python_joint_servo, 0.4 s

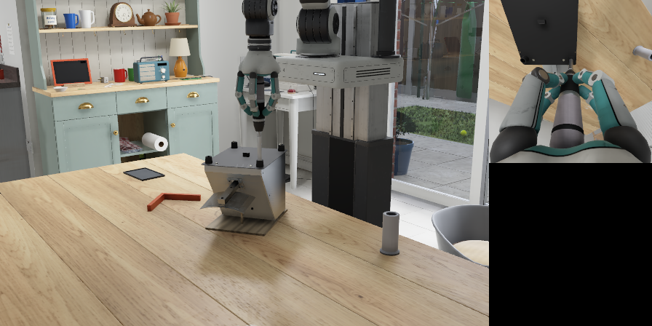R joints -33 26 108 -1 45 -38, 492 277 339, 2 -1 -100, 31 95 0, 25, tips 0 -21 146, 19 -7 147, 12 16 146, -12 16 146, -20 -7 147. Torso joints 835. Base. Camera 1339 1481 571, -54 -81 -24, -83 56 -2
arm.servo_j([-0.576, 0.447, 1.888, -0.020, 0.788, -0.661])
arm.gripper.move(0.025)
arm.move_thumb(0.000, -0.021, 0.146)
arm.move_index(0.019, -0.007, 0.147)
arm.move_middle(0.012, 0.016, 0.146)
arm.move_ring(-0.012, 0.016, 0.146)
arm.move_little(-0.020, -0.007, 0.147)
torso.move(0.835)
base.move(0.000, 0.000, 0.000)

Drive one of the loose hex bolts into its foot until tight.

arm.servo_j([-0.576, 0.458, 1.871, -0.019, 0.797, -0.661])
arm.gripper.move(0.010)
arm.move_thumb(-0.003, -0.001, 0.135)
arm.move_index(-0.007, -0.001, 0.131)
arm.move_middle(-0.001, -0.002, 0.133)
arm.move_ring(0.003, -0.007, 0.129)
arm.move_little(0.010, -0.001, 0.126)
